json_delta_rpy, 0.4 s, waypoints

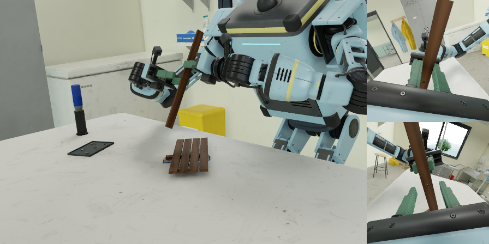R 516 -30 250, 0 100 0, 87 0 49, 50. L 495 9 286, 0 -100 0, -87 0 -50, 23. Base. Camera 1343 1047 453, -59 -77 -24, -78 63 -8

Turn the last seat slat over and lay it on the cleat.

{"right": {"position": {"x": -0.8, "y": 16.9, "z": 0.6}}, "left": {"position": {"x": 0.0, "y": 0.1, "z": 0.1}, "grip": 0.00}, "base": {"forward": 0.1, "left": 0.0, "turn_left": 0.0}}
